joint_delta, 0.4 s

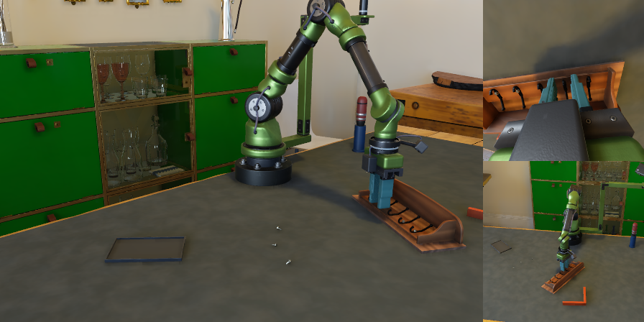R joints -19 30 -22 114 5 46 93, 385 8 34, 0 1 -100, -88 47 0, 28. Camera 920 -933 443, -71 65 -29, 68 74 0

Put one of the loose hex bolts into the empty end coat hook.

R498467475502472540509500
